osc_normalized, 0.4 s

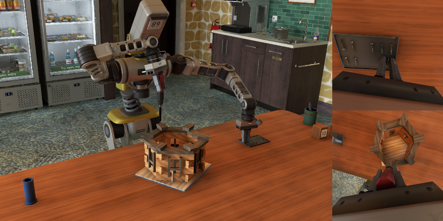R 339 -56 368, 26 14 -96, 47 -88 0, 30. L 404 443 15, 0 0 -100, -19 -98 0, 12. Base. Camera 1688 -858 827, -80 49 -34, 52 85 1

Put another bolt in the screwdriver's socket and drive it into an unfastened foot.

[0.007, 0.000, -0.007, 0.001, 0.001, -0.199, 1.00, 0.000, 0.000, 0.000, 0.000, 0.000, 0.000, 0.79, 0.000, 0.000, 0.000]
